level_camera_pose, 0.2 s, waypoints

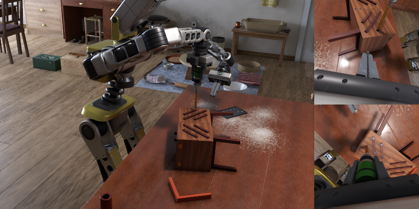R 197 581 1560, -1 100 0, 70 0 -72, 37. L 292 694 1664, -38 66 -65, -86 0 50, 2. Base. Camera 885, 1 41 91, 100 -2 0
R549645640499600500570500428037 L573673666462566435414500550002 B500500500

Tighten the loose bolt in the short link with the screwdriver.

R549645640499600500580500441000 L573674666462566435414499550000
